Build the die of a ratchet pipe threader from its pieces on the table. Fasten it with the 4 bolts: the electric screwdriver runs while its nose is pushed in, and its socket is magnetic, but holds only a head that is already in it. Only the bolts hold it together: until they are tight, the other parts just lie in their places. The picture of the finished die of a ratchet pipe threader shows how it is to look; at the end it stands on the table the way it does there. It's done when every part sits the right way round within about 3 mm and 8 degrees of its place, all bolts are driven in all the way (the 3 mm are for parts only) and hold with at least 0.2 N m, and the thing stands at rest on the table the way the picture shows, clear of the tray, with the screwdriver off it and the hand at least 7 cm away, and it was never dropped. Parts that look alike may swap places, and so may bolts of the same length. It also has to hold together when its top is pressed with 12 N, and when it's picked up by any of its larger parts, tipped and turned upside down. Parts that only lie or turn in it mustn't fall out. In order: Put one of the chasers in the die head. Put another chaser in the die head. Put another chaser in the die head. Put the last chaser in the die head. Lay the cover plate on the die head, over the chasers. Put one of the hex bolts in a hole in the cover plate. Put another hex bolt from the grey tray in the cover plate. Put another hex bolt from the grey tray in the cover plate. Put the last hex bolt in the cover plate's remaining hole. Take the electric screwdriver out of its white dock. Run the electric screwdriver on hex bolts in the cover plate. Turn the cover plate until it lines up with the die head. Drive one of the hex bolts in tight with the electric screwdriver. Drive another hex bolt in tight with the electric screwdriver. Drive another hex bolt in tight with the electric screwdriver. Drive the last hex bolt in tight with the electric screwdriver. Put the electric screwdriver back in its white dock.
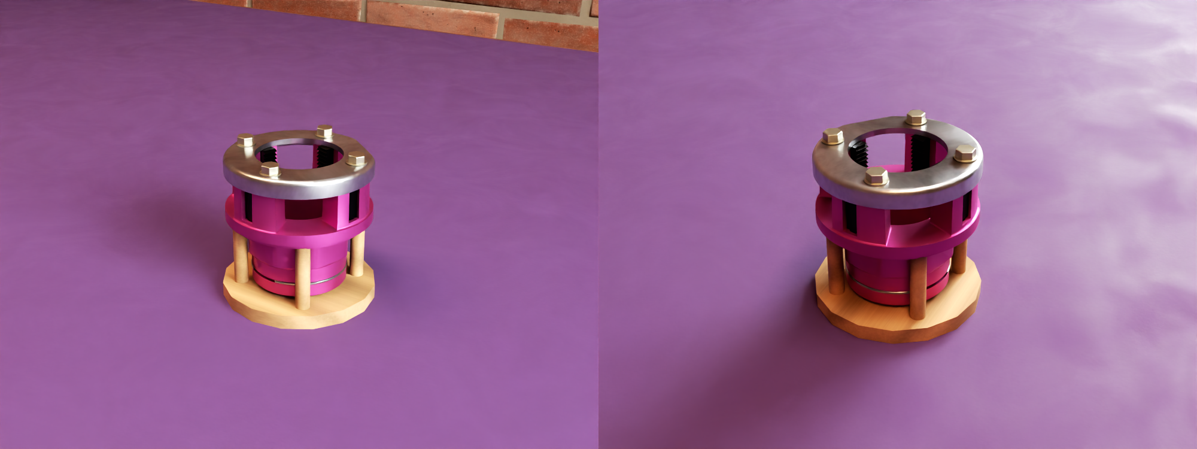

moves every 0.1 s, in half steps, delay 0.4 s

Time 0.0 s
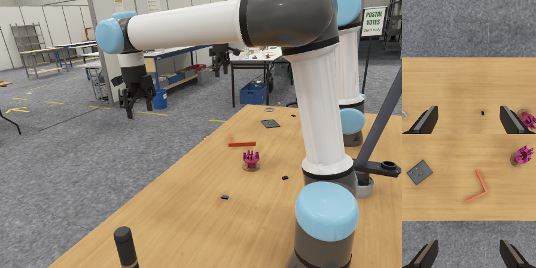C523 R522568583500600500451500413085 L447572464501600500549500587085

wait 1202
L503502500
L510512498500502500500
L520524497500506500494
L537538494500520500500
L548546491500538500494
L549546490500554500500
L545542488500562500494
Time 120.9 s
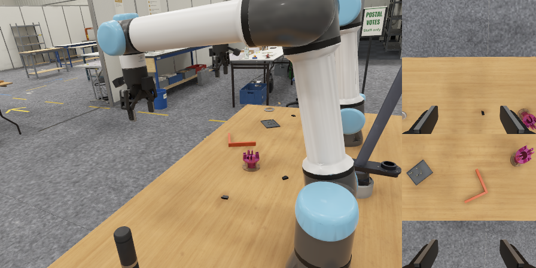C523 R522568583500600500451500413085 L449574464501600500551500586078

L544538490500566500500
L544538490500566500494
L542534491500566500500
L542530491500566500493
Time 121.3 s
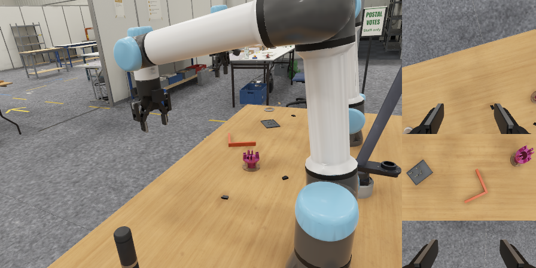C523 R522568583500600500451500413085 L460584462501600500579499561066

L541530490500564500500
L541532490500564500494
L544534490500566500500
L544534490500566500493
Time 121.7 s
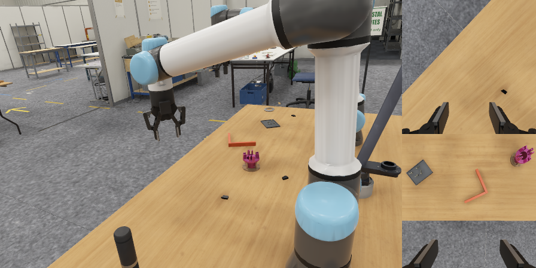C523 R522568583500600500451500413085 L469592460501600500599499514053

L541534490500566500500
L539532488500564500493
L539534488500566500500
L538536490500566500500
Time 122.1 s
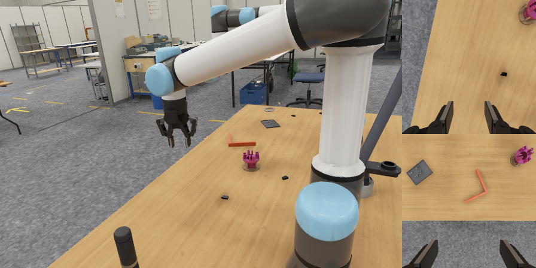C523 R522568583500600500451500413085 L479600457501600500593499465040

L541538490500566500500
L542538491500564500500
L541538490500566500500
L539536488501566499500
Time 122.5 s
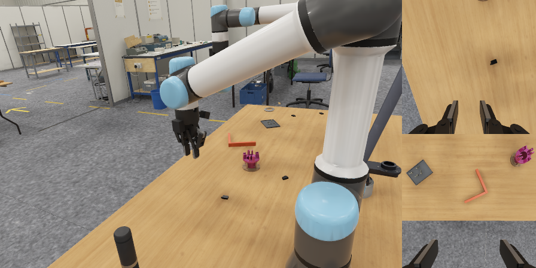C523 R522568583500600500451500413085 L488607455500600500564500424033

L538538490501566499500
L537542491500564500500
L535550493500562500500
L532556495501556501500
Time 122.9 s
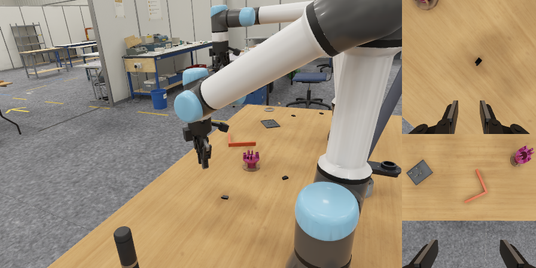C523 R522568583500600500451500413085 L497616453501600500519500402033

L528554497501542501500
L521546496500528500500
L513534496500514500500
L507526499
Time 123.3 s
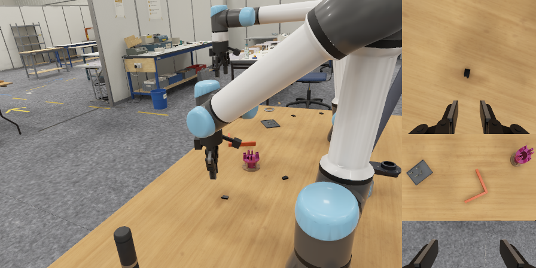C523 R522568583500600500451500413085 L505627451500600500472500404033

L503514500
hold
hold
hold
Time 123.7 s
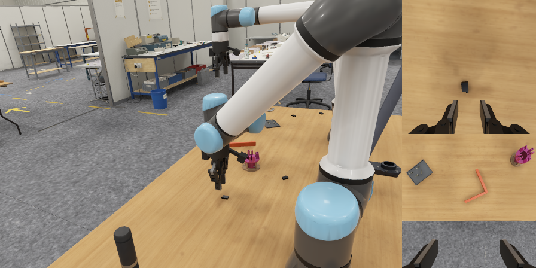C523 R522568583500600500451500413085 L508635451500600500460500409033

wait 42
L500500500500500500496
L500510503
L501522504500498500500
L504534504500496500500
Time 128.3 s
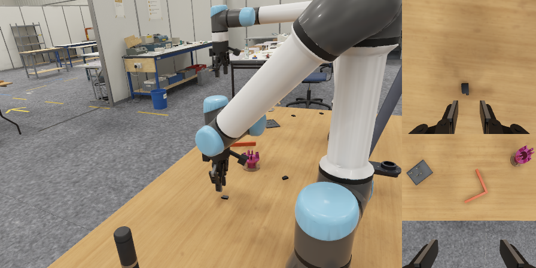C523 R522568583500600500451500413085 L508635450500600500460500408033

L504538504500494500500
L504534504
L501528501
L500516500
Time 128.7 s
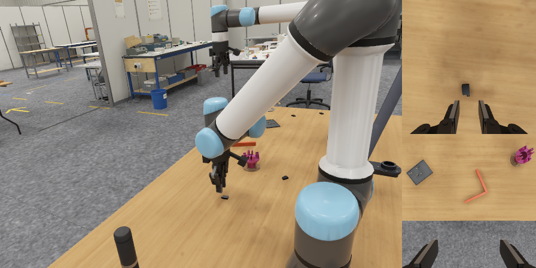C523 R522568583500600500451500413085 L508639451500600500461500408029

hold
hold
L499500501500500500481
hold
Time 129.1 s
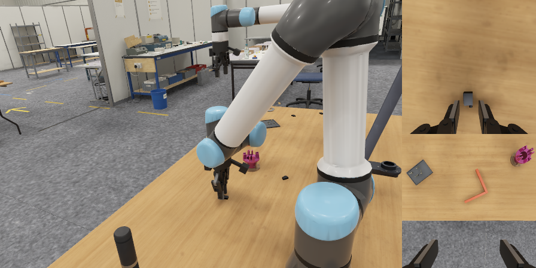C523 R522568583500600500451500413085 L509646452501600500463500407029

hold
L500500500500500500495
hold
L500500500500500500495
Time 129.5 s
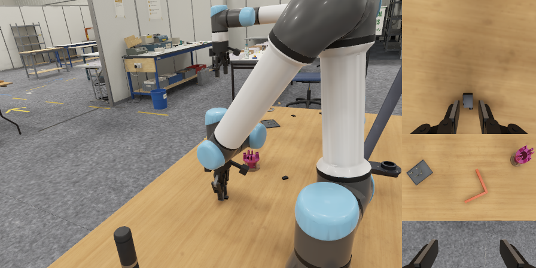C523 R522568583500600500451500413085 L509646452500600500463500407013

hold
hold
hold
hold
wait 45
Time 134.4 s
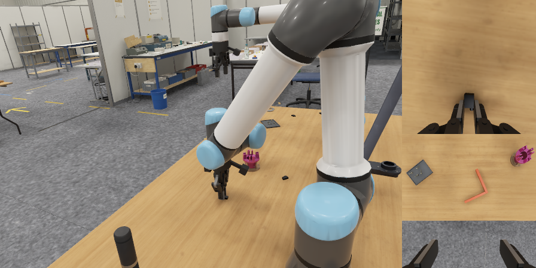C523 R522568583500600500451500413085 L509646452500600500463500407014

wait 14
R501500499 L500498500
R504504487 L500484500
R508508472499498501494 L501468504503496500500
R512512453494490503500 L509452511508486494500
R518516436490478507481 L517440520514474489500
R521518425485464513500 L522434532520460483500
R523520419479452519489 L523434539522450477500
R523522416478446523500 L527438544524446473500
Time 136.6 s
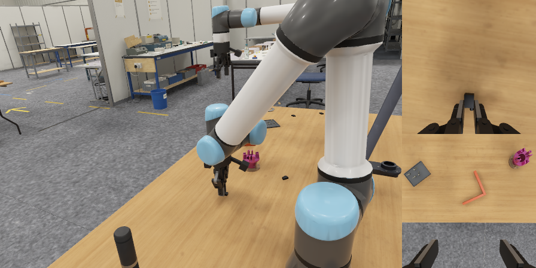C523 R524570577499600498454498411079 L509640453502600503468503405014

R523522416478446526495 L530442546525446469500
R522522418479446530500 L532444548522446466500
R522520421479448533487 L532448548521448462500
R519518421481448537500 L532450551519450460500
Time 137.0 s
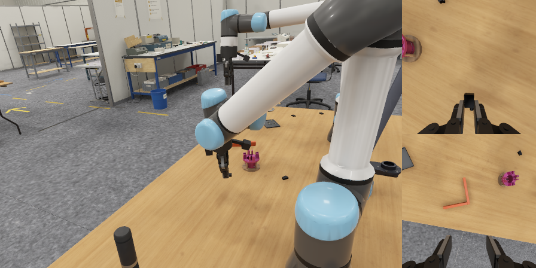C523 R529574559490598483487482403053 L515625461512597521504521402014

R518518419483448540495 L533454552518452456500
R520520419485450541500 L533454552517454455500
R520520419486454543500 L533454552515456453500
R519520418488456547500 L534456556514460452500
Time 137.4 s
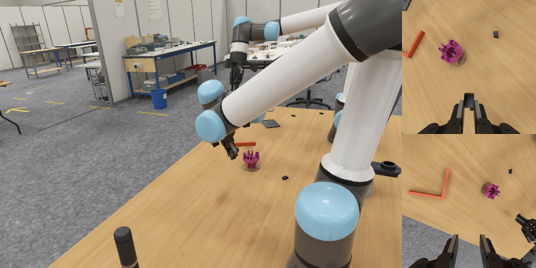C523 R534579542478590463532470410034 L522614472524587543548528417014

R518522419489458548500 L536462555511468455500
R518524422491464544500 L534470551508476466500
R516522432493472535500 L529478545507486479500
R512522442495482526500 L523490537506494489500
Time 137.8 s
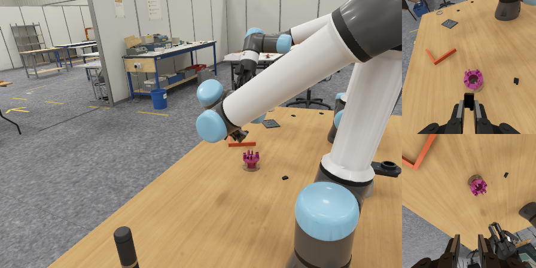C523 R538584524468577445569480431027 L529604483534572560579513440014

R505522452496490516500 L516502527501498496500
R500520466497494509500 L509504514
R496514476
R497508486
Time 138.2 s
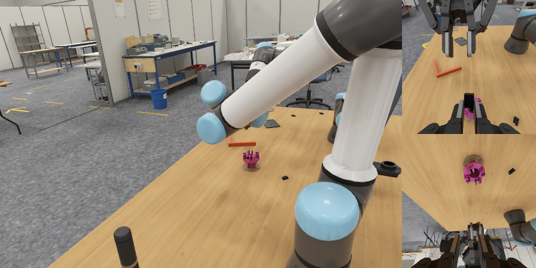C523 R542589508462565434586498449027 L535599493538563567587500450014

hold
hold
hold
hold
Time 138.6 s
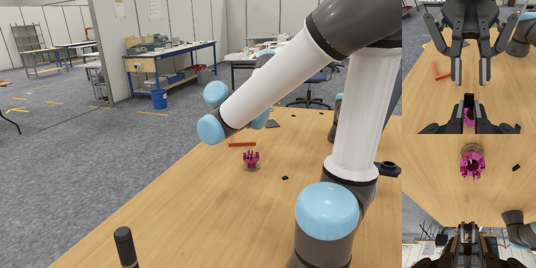C523 R541592502462563432587500451027 L536599495538563568587500451014

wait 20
R500502500500500500496
R496506496497502500500
R493510490496506499500
R491510489496506499500
R491508492496504501500
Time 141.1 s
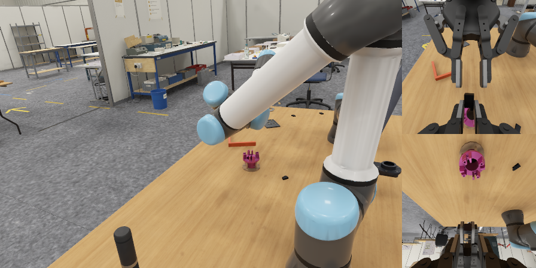C523 R541592502462563432587500451024 L536599495539563568587500451014

R494506494496504501500
R496504496
R497502497
hold
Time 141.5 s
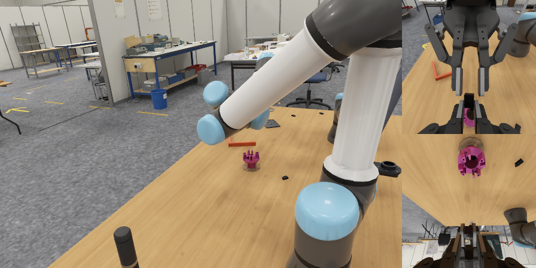C523 R539594500460561432585498448023 L536599495538563568587500451014

hold
R500500500500500500486
hold
hold
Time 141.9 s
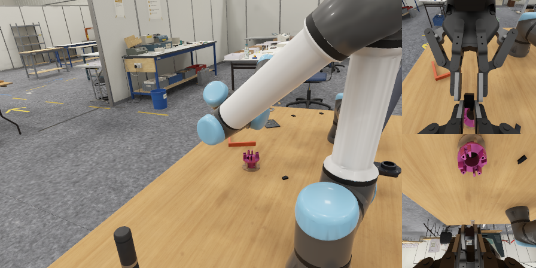C523 R539595500459560432585498447023 L536599495538563568587500451014

R499500501500500500494
hold
hold
hold
hold
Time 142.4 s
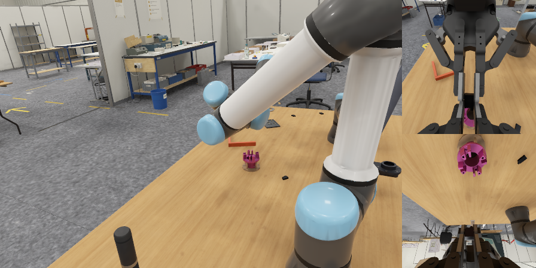C523 R539595500459560432585498447014 L536599495538563568587500451013

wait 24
R500500500
hold
hold
hold
hold
hold
hold
hold
L500500500500500500514
L500500500500500500511
hold
L499496496
L496488487
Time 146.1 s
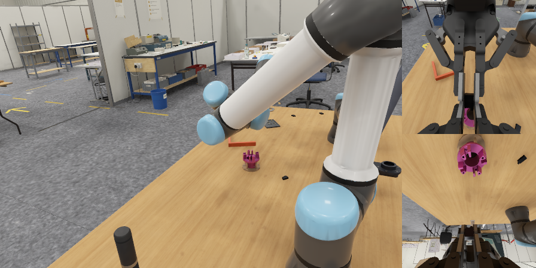C523 R539595500459560432585498447013 L536599495538563568587500451014

L491484483
L491484483
R504508499 L487482473
R510520496 L478480459496500501500
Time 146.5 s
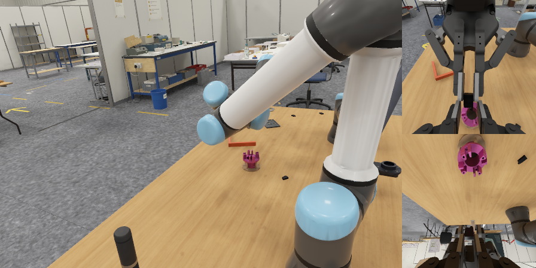C523 R539595500459560432585498447013 L536599494538563568587500451025

R517534494516498498500 L466488441487500507500
R525544494534492497500 L458502423475500514506
R532548495548486494500 L455518414468500519500
R533552498556482491500 L455528414465500519500
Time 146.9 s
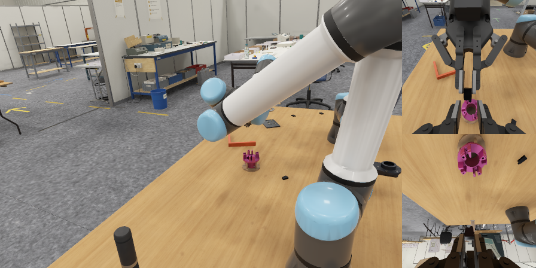C523 R539596500459560432585498447013 L533595489538563568587500451025

R528552500561480490500 L460532421466500517500
R525554497561478487500 L463530430470502516500
R520552497551482488500 L468524441476502513500
R513546498537486491500 L476518451483500509500
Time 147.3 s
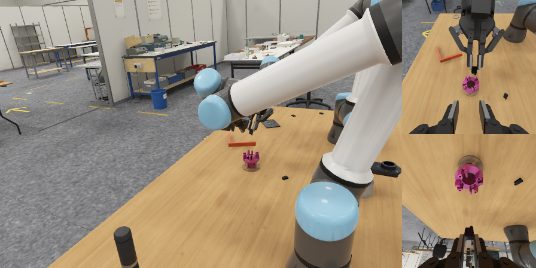C523 R545606499465577447589509455013 L524596472531577556587500451031

R508540497523492494500 L481514459
R506534497 L487512470494500503500
R504520499 L491506483
hold
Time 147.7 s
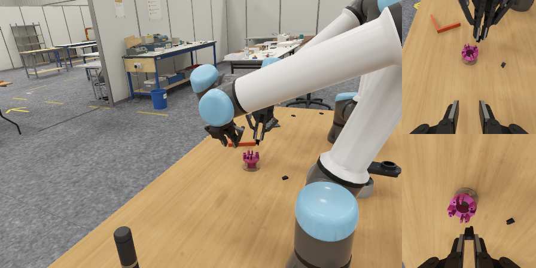C523 R550618498478595478595516474013 L517602458523588541587500451031

L499500499
hold
hold
hold
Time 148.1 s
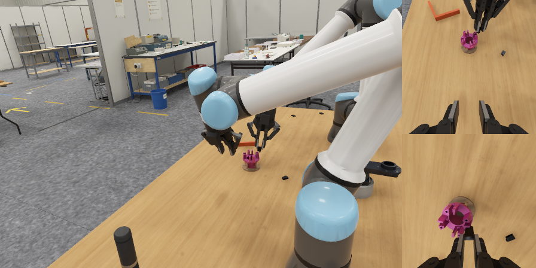C523 R551624498480597484596516477013 L515604452521590538587500451031

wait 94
R500502503499500499500
R501506504497502497500
R500508503
R499508501
R497506500
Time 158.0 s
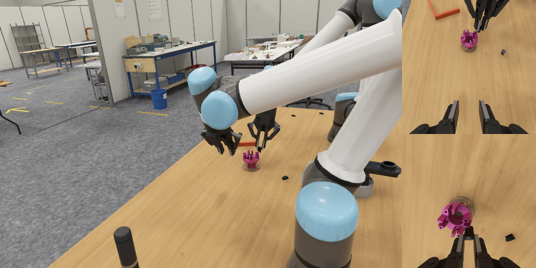C523 R551624498480597483596516477013 L515604452521590538587500451031

R494504500
R493500501
R494500503
R494500500
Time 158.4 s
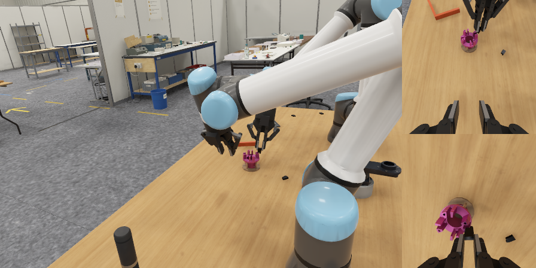C523 R551625498481597483596514476013 L515604452521590538587500451031

R494502500
R496504501
R497506503
R499512501
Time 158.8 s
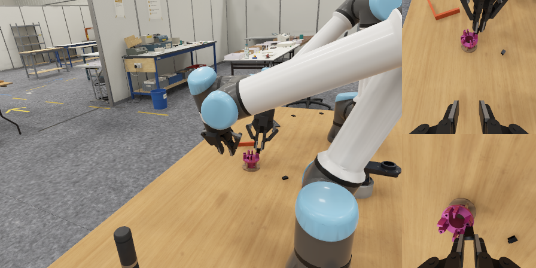C523 R550626499481597483596514476013 L515604452521590538587500451031

R499514499
R500512497
R500512500500500497500
R500510500
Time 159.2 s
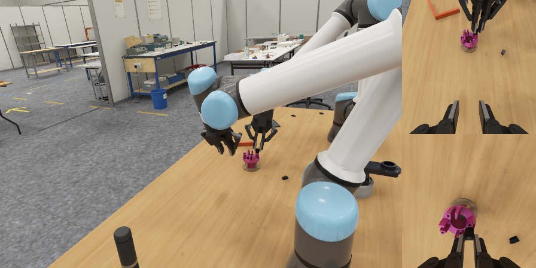C523 R549626499481597483596514476013 L515604452521590538587500451031

R499508501
R500504500499500499500
R501502499
hold
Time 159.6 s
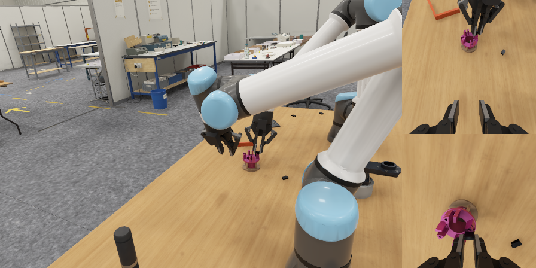C523 R549629499483597483596513476013 L515604452521590538587500451031

R504502499
hold
R504504499
hold
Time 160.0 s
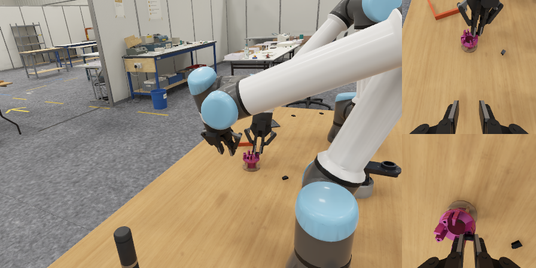C523 R549630499483597482596512476013 L515604452521590538587500451031

hold
R500502500
R499504499
hold
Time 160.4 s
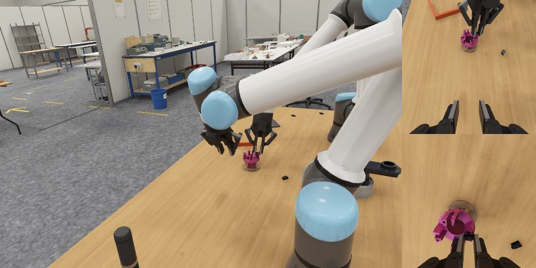C523 R549630499483597482596513476013 L515604452521590538587500451031

hold
hold
hold
hold
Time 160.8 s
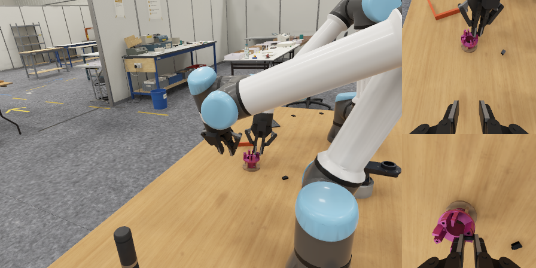C523 R549631499483597482596513476013 L515604452521590538587500451031

hold
hold
hold
hold
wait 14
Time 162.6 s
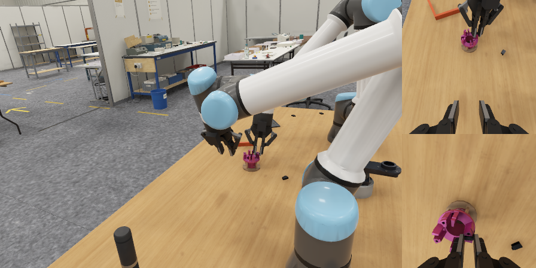C523 R549631499483597482596512476013 L515604452521590538587500451031

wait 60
R500502500500500500515
R500502500500500500508
hold
hold
hold
hold
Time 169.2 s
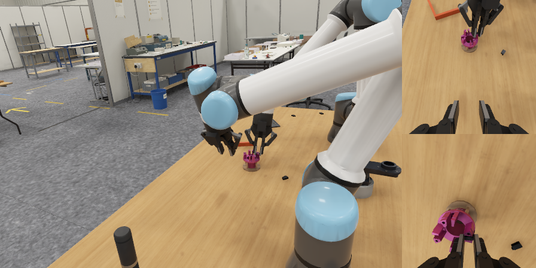C523 R549631499483597482596512475027 L515604452521590538587500451031

L503502500
L513508504
R499498501 L527514510500502500500
R494496503 L544518515499506504500
R490492504 L560522522496512510500
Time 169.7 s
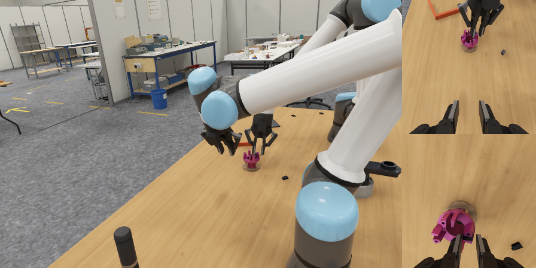C523 R549631499483597482596512476022 L515604452521590538587500451031

R496484504 L572528529492518514500
R504476507 L581534535487524519500
R511464517 L581532535486530520500
R516454530501500499500 L580530533486530520500
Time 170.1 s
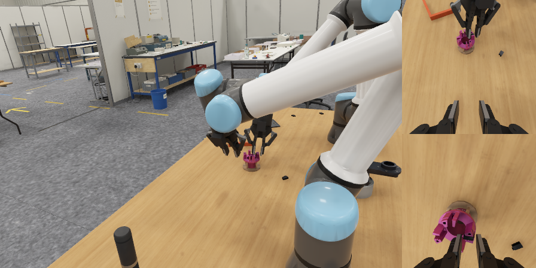C523 R548630499483597482596512476022 L522607455521591536586501448031

R523452548503500497500 L582530533486530517500
R529454565504500496500 L584534535485530516500
R535460576506500494500 L577542533483530514500
R536468580506500494508 L570546532485530513500
